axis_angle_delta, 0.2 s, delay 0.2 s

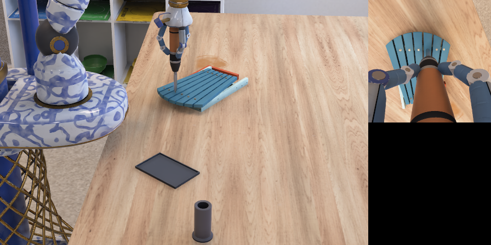R 348 286 176, -5 0 -100, -43 90 2, 29, tips 0 -24 146, 22 10 146, -15 12 144. Base. Camera 501 -1493 903, -6 87 -48, 100 7 0

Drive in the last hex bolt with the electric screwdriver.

position: 0.0 0.0 -0.7; rotation: -0.84 -0.33 0.44 0.1; gripper: 1.4; thumb: 0.0 2.0 -0.9; index: -2.7 -1.6 -1.8; middle: 2.2 -1.4 -1.5
